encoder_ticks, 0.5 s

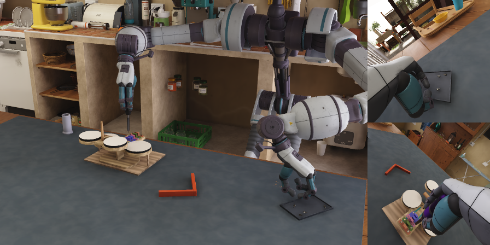R joints 35 81 -3 117 78 -61 8, 626 -456 974, -1 -1 -100, 94 34 -1, 25, tips 22 36 152, 34 80 154, 9 82 153. L joints 100 42 -90 99 50 -110 144, 725 268 787, 4 2 -100, -6 -100 -2, 0, tips 24 -45 133, 27 -72 136, 8 -54 93. Torso joints 418. Base. Camera 2017 472 1547, -84 -41 -37, -44 90 0
2451,2968,2012,3379,2937,1351,2143,25,22,36,152,34,80,154,9,82,153,3182,2521,1022,3176,2617,792,3684,0,24,-45,133,27,-72,136,8,-54,93,418,0,0,2048

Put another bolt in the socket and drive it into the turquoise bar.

2436,2965,2013,3377,2930,1363,2141,10,24,64,142,31,70,151,9,66,147,3182,2521,1022,3177,2617,792,3684,0,24,-45,133,27,-72,136,8,-54,93,418,0,0,2048
